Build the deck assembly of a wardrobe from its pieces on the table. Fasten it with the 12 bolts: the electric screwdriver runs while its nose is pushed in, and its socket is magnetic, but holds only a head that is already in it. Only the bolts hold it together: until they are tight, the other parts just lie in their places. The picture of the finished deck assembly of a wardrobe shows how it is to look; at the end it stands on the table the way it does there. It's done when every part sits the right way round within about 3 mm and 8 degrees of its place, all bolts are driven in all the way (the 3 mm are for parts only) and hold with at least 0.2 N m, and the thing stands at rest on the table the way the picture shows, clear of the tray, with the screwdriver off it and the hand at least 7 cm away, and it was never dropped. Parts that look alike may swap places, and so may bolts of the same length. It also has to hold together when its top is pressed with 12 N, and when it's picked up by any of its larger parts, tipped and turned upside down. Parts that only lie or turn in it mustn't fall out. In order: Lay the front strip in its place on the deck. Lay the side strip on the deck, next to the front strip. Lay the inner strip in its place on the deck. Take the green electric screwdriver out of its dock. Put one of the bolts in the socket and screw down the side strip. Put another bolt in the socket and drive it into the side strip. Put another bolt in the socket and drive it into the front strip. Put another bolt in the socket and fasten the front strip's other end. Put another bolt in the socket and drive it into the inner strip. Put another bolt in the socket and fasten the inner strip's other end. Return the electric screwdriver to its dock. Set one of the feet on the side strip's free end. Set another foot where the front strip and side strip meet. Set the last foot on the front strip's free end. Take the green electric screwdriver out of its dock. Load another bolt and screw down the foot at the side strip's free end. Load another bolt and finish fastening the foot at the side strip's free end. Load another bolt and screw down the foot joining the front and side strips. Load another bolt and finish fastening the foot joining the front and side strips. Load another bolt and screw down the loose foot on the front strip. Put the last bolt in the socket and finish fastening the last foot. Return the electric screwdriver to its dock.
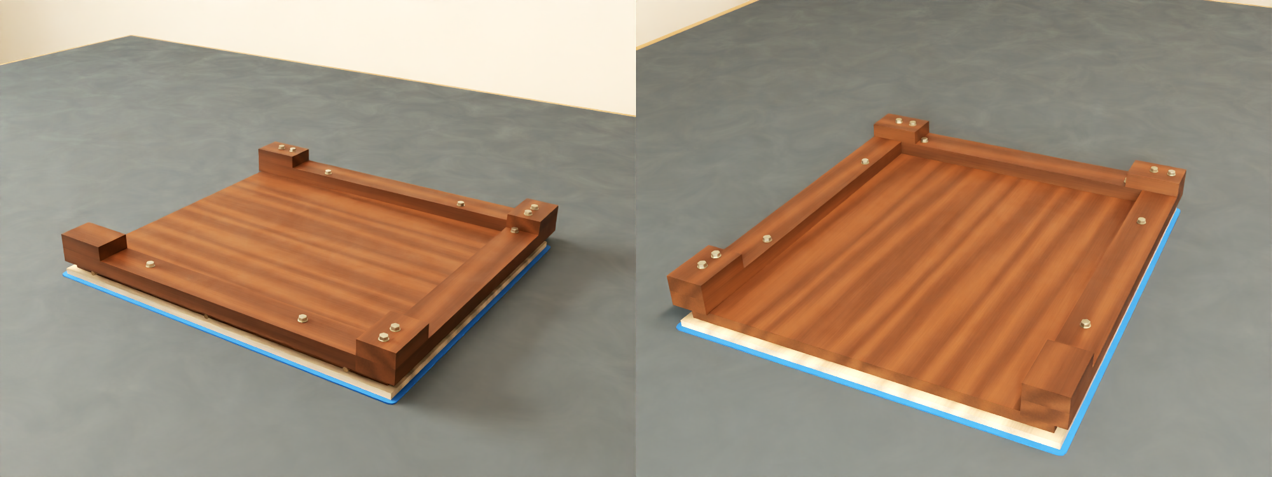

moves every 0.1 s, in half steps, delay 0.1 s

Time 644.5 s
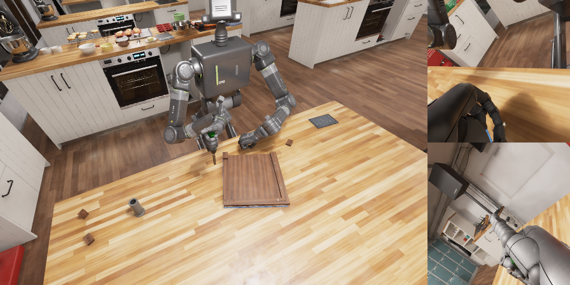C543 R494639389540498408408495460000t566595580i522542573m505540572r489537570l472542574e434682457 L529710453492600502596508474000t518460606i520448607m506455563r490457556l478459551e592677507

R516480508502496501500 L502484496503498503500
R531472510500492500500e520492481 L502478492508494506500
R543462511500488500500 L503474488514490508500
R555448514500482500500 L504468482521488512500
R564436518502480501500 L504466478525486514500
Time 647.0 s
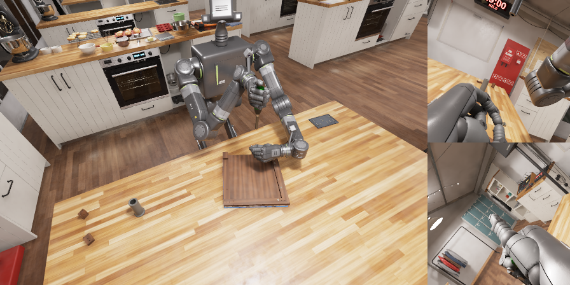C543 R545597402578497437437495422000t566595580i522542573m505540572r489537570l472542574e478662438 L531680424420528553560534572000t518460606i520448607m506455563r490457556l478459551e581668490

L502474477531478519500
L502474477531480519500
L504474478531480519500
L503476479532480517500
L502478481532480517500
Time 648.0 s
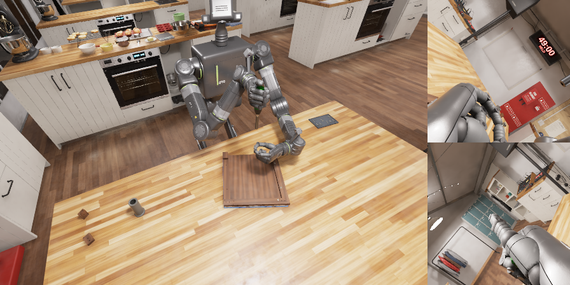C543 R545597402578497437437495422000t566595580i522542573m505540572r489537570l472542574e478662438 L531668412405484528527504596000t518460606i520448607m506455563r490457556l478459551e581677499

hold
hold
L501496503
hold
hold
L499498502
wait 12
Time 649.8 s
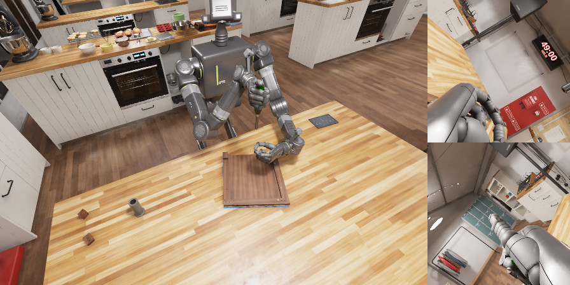C543 R545597402578497437437495422000t566595580i522542573m505540572r489537570l472542574e478662438 L531668412405481526526502597000t518460606i520448607m506455563r490457556l478459551e581677500

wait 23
Li500505497
hold
hold
hold
hold
hold
R497500503501502503500
R495504502501506503500
R493514501499514502500
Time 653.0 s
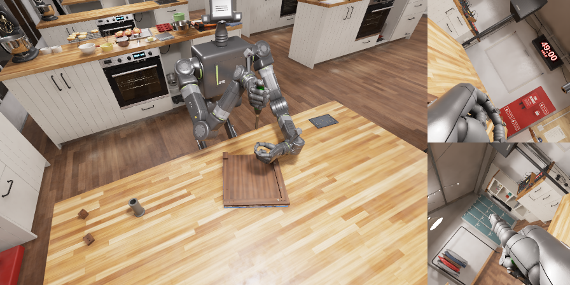C543 R545597402578497437437495422000t566595580i522542573m505540572r489537570l472542574e478662438 L531668412405481526526502597000t518460606i519448607m506455563r490457556l478459551e581677500

R490524498499524502500
R489532495500534500500
R485536493502540501500
R487538494502540501500
R487540494499540502500
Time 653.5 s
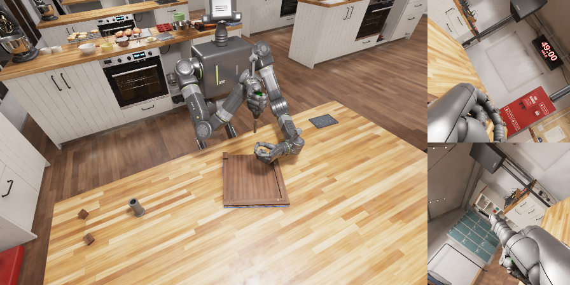C543 R542603400563497422422495437000t566595580i522542573m505540572r489537570l472542574e480664441 L531668412405481526526502597000t518460606i519448607m506455563r490457556l478459551e581677500

R490540493499540502500e519502511
R488540492500540500500
R490538493500532500500
R493540497502524501500
R496534498502514501500
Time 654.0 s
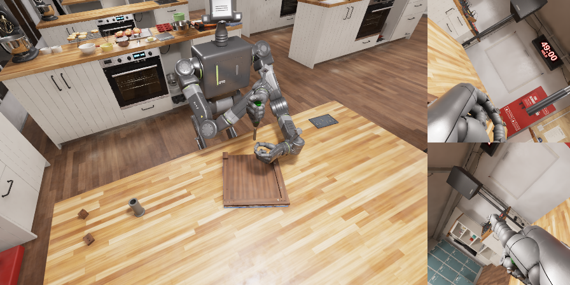C543 R538613397536497407407494464000t566595580i522542573m505540572r489537570l472542574e485665444 L531668412405481526526502597000t518460606i519448607m506455563r490457556l478459551e581677500

R497526501
R497516503
hold
hold
hold
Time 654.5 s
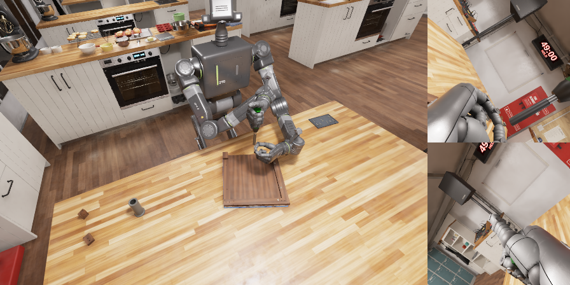C543 R537619397530497405405494470000t566595580i522542573m505540572r489537570l472542574e484668446 L531668412405481526526502597000t518460606i519448607m506455563r490457556l478459551e581677500

hold
hold
hold
hold
hold
hold
Lt501493496
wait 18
Lt500493495
hold
hold
hold
hold
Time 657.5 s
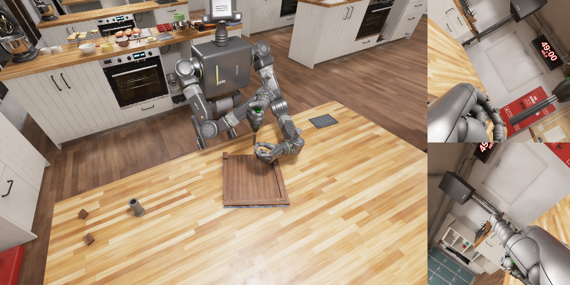C543 R537619397530497405405494470000t566595580i522542573m505540572r489537570l472542574e484668446 L531668412405481526526502597000t518460606i519448607m506455563r490457556l478459551e581677500

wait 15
R499498502
R503500499
R505504498
hold
hold
R499498502e498496495
R499500502
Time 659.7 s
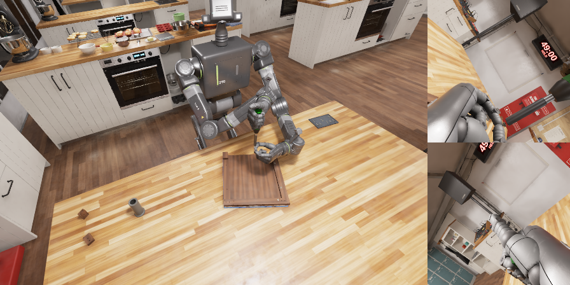C543 R538620396530497405405494470000t566595580i522542573m505540572r489537570l472542574e485668447 L531668412405481526526502597000t518460606i519448607m506455563r490457556l478459551e581677500

R499502502
R497502501
R497502503
hold
R497502503
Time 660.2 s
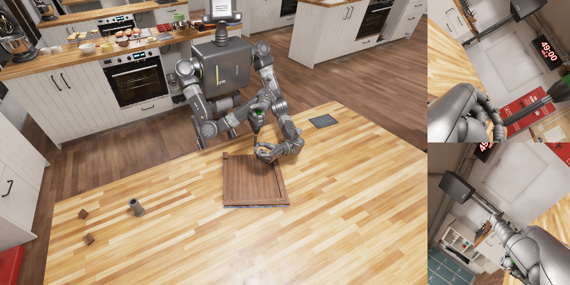C543 R538621396530497405405494470000t566595580i522542573m505540572r489537570l472542574e484668446 L531668412405481526526502597000t518460606i519448607m506455563r490457556l478459551e581677500

hold
R499500502
hold
hold
hold
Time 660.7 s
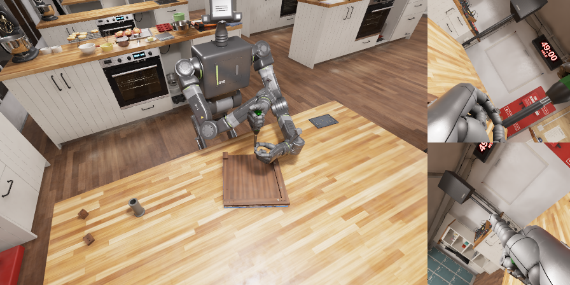C543 R538622397530497405405494470000t566595580i522542573m505540572r489537570l472542574e484669446 L531668412405481526526502597000t518460606i519448607m506455563r490457556l478459551e581677500

hold
hold
hold
hold
hold
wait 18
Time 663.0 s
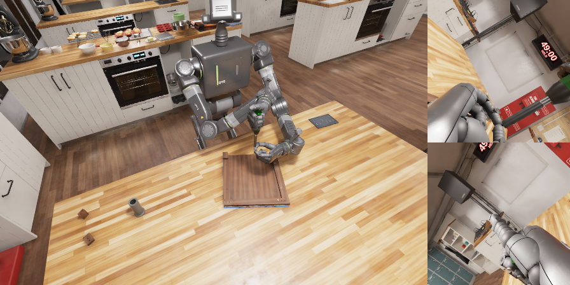C543 R538622397530498405405494470000t566595580i522542573m505540572r489537570l472542574e484669446 L531668412405481526526502597000t518460606i519448607m506455563r490457556l478459551e581677500

hold
hold
hold
hold
hold
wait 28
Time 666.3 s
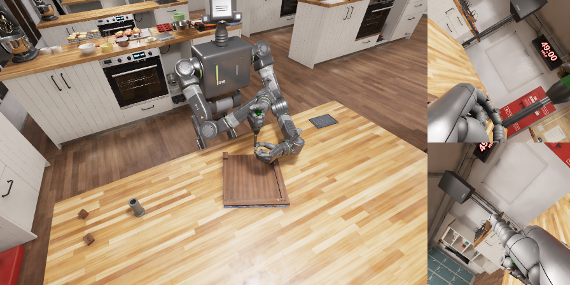C543 R538622397530498405405494470000t566595580i522541573m505540572r489537570l472542574e484669446 L531668412405481526526502597000t518460606i519448607m506455563r490457556l478459551e581677500

hold
Li501505498
hold
hold
hold
hold
hold
hold
hold
hold
hold
hold
Lt501492495
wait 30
Lt501493496i501504498
Lt500497498i500502499
Lt500501500i499500500
Li500499500
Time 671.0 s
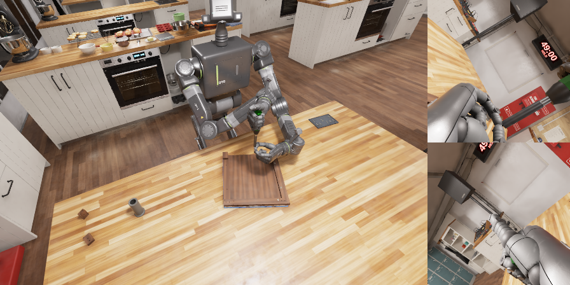C543 R538622397530498405405494470000t566595580i522541573m505540572r489537570l472542574e484669446 L531668412405481526526502597000t518460606i520448608m506455563r490457556l478459551e581677500

Lt500502500i500498500
Lt500503500i500497500
Lt500505500i499495500
Lt500506501i499493500m500501505r500502503l500501501
Lt500504500i499494500m500502507r500503504l501502505
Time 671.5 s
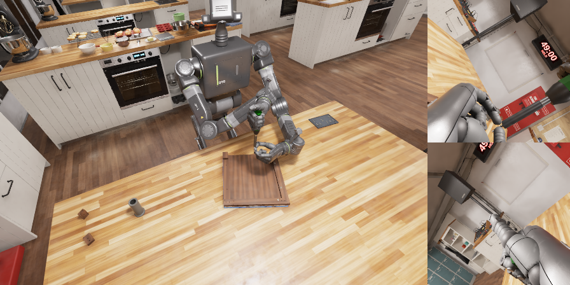C543 R538622397530497405405494470000t566595580i522541573m505540572r489537570l472542574e484669446 L531668412405481526526502597000t517465606i519444608m506455563r490457556l478459551e581677500

Lm500502507r500502507l500501504
Lt500501500m500500506r500500504
L500498500m500500505r500500503l500500502
R499496502 L502500501m500500502r500500502
R499494502 L510500498m500500502
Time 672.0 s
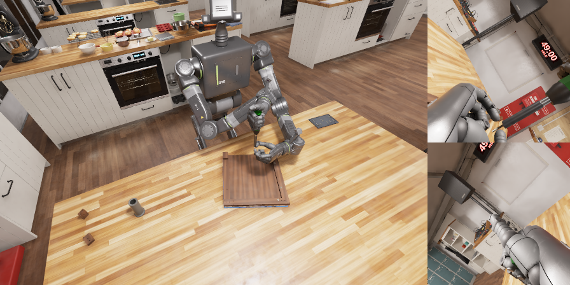C543 R538622397530497405405494470000t566595580i522541573m505540572r489537570l472542574e484669446 L531668411405481526526502597005t517468606i518438608m506457573r490459563l478460556e581677500

R499490502 L517502497501500498500r500500502l501500502
R496488498 L522504495503500495500r500500502
R493490492500496500500 L522510495505500489500
R484504477500488500500 L511516494508500482500l500500501
R472522461500480500500 L497520497512500475500l500501501
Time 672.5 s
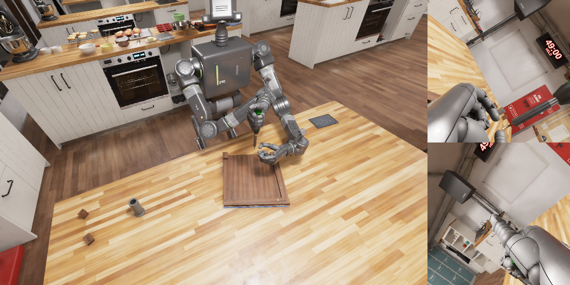C543 R538621395532497405405494469000t566595580i522541573m505540572r489537570l472542574e484668446 L536670410404485525526499597005t517468606i518438608m506457574r490460566l479460559e583675499

R461544445502474501500e406528490 L483522499515502467500e531482499
R455558435502468501500 L478520501517502464500
R453568430501466498500 L476520500517502464500
R453570425501464498500 L475522502517500464500
R455570426500464500500e373502499 L473522501517500464500
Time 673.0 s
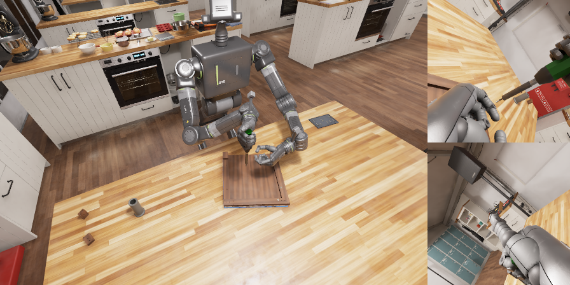C543 R529633381553497415415495448000t566595580i522541573m505540572r489537570l472542574e462674444 L532676409404508526524479595005t517468606i518438608m506457574r490460566l479461560e589671498

R456572427502462501500 L473524501517500464500
R458570432502466501500 L473524501517500464500
R459568435502468501500 L476522500517500464500
R470562451502476501500 L477522498518502462500
R479556468502482501500e457490507 L477522498518502462500
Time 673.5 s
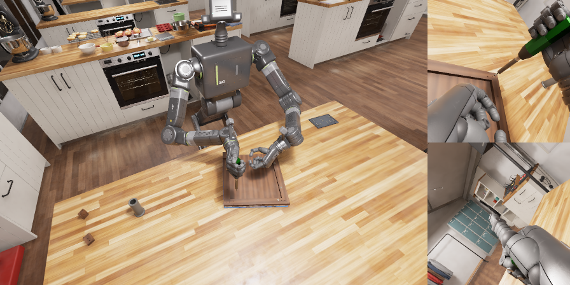C543 R520651365574497433433495426000t566595580i522541573m505540572r489537570l472542574e435673445 L526683409410532529515460591005t517468606i518438608m506457574r490460566l479461560e593665494

R492544490 L476522500517502464500
R496528498499496502500 L476520500515500467500e488460464
R501512503 L482516501512500475500
L487510500509500480500
hold
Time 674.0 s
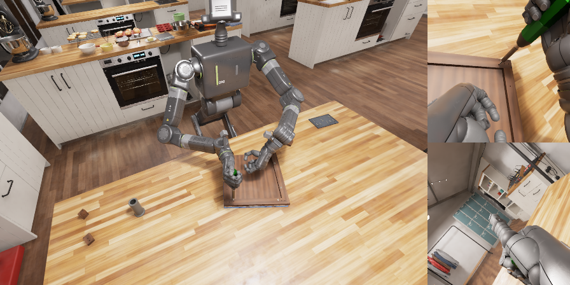C543 R519659362578497438438495422000t566595580i522541573m505540572r489537570l472542574e430673447 L521689409421550535504447585005t517468606i518438608m506457574r490460566l479461560e591656486

L497500503
hold
hold
hold
hold
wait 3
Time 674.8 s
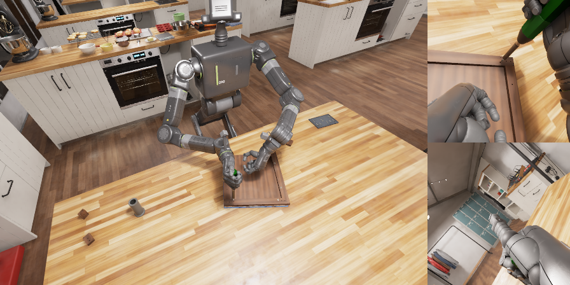C543 R519659362578497438437495422000t566595580i522541573m505540572r489537570l472542574e430673447 L520690409423552536502445584005t517468606i518438608m506457574r490460566l479461560e590655485

hold
hold
hold
hold
hold
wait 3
